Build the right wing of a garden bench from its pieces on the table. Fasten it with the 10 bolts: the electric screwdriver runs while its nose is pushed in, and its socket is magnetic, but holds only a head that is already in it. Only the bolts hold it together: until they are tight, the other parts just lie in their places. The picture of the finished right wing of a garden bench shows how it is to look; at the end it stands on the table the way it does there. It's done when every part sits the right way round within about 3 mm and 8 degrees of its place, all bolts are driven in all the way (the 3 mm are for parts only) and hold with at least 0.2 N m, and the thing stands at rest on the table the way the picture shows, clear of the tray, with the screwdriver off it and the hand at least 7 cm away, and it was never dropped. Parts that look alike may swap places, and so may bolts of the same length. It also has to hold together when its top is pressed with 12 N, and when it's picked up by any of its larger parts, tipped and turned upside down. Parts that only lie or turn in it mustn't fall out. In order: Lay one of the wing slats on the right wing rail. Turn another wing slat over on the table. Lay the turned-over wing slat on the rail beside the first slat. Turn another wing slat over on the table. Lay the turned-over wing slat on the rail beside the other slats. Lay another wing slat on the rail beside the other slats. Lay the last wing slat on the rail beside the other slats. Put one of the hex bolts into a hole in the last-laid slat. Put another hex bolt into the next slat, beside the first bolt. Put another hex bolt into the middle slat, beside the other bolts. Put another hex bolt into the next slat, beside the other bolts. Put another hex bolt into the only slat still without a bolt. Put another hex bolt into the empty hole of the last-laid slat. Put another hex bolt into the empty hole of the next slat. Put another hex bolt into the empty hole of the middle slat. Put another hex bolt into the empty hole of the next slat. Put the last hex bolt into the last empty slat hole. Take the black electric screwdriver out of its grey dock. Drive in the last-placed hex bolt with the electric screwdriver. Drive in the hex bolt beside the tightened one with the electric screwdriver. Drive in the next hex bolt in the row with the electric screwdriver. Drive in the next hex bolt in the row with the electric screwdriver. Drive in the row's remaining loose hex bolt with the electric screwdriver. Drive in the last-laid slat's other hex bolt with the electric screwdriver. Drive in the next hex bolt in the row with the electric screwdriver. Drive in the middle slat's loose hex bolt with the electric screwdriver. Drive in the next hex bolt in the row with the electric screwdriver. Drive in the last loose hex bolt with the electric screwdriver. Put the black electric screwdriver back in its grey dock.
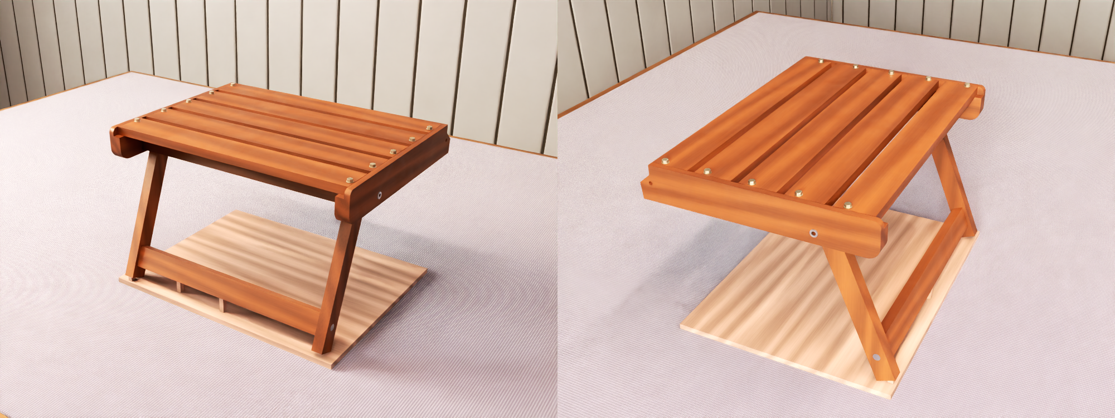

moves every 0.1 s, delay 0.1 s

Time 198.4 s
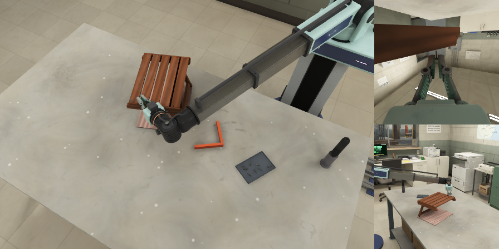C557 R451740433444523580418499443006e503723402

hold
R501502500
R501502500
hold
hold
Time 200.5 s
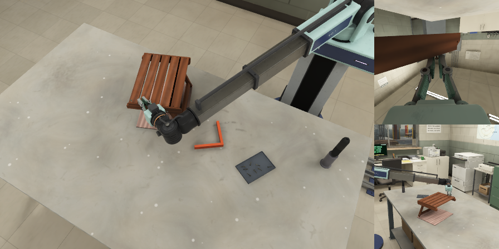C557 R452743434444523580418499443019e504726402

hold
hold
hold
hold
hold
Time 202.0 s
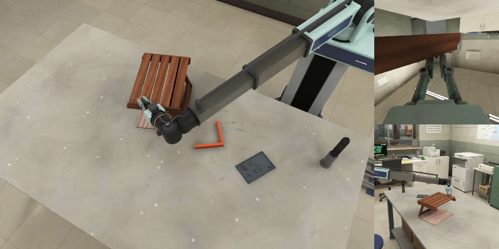C557 R451743434444523580418499443012e504726402

hold
hold
hold
hold
hold
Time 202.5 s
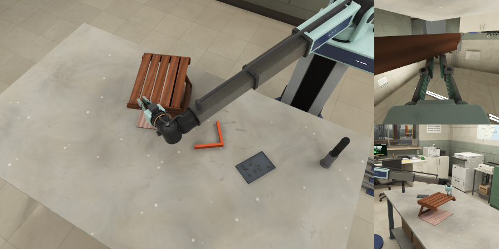C557 R451743434444523580418499443012e504726402

hold
hold
hold
hold
hold
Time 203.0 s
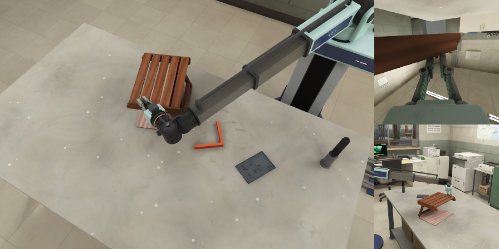C557 R451743434444523580418499443012e504726402

hold
hold
hold
hold
hold
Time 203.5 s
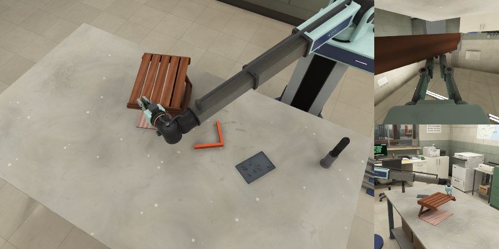C557 R451743434444523580418499443012e504726402

hold
hold
hold
hold
hold
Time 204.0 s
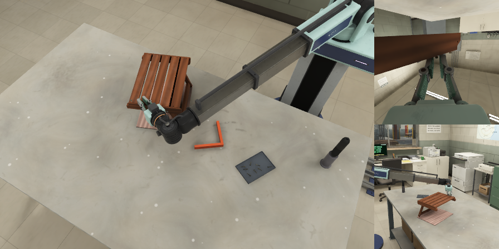C557 R451743434444523580418499443012e504726402

hold
hold
hold
hold
hold
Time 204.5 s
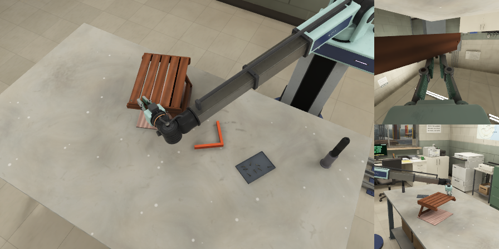C557 R451743434444523580418499443012e504726402

hold
hold
hold
hold
R500499500
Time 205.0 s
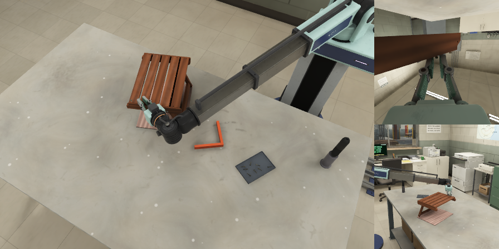C557 R451743434444523580418499443012e504726402

R501492499
R504485498499500499500
R514482493497499495500
R527485487495499491500
R540492480493498487500
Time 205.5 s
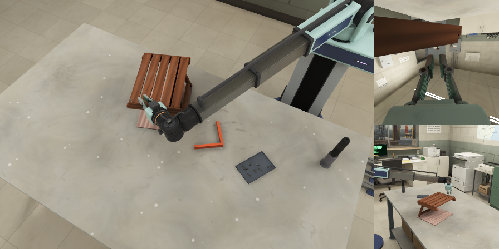C557 R454738432445527579418501442012e505721402

R549500476491498484500
R555507474490497483500
R557513474489497482500
R557516475489496483500
R556517476489496483500
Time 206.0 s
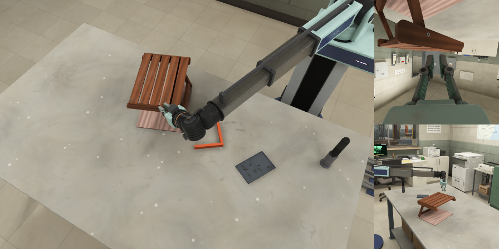C557 R475739422450548572422511438012e523709397

R556518477489495483500
R555520477489495484500
R556521478489495484500
R556523479489494484500
R556524479489494485500
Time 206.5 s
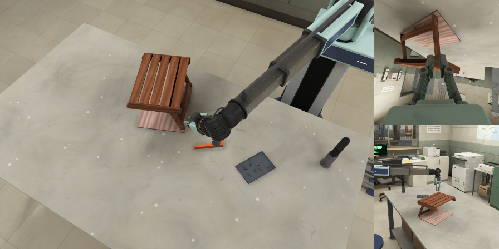C557 R503748411461573557432519429012e541705395

R555525480488494485500
R555526481488494485500
R554526482488494486500
R553526483487493486500
R553526484487493486500
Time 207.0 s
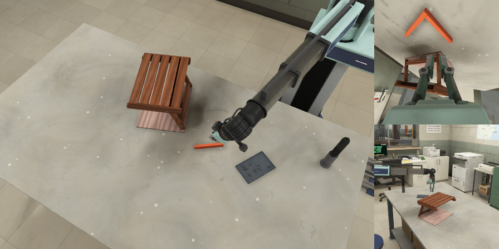C557 R528759402474588539444519419012e558707397

R554526484487493487500
R555526484487492487500
R555526483486492487500
R554527483486492487500
R552528482486493488500
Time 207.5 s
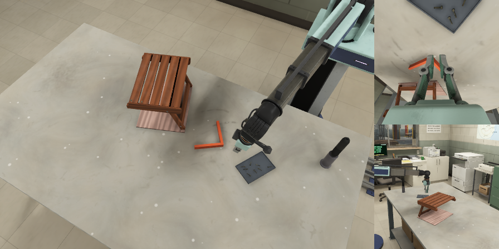C557 R553771394490598518458512410012e573712402

R550529483487493490500
R541529486489494492500
R531527490492495493500
R517523494495497496500
R508517497497499498500
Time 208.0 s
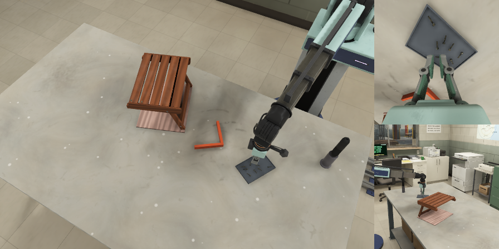C557 R572783388502600501467501406012e585721406

R502510500
hold
R500501500
hold
R500500500
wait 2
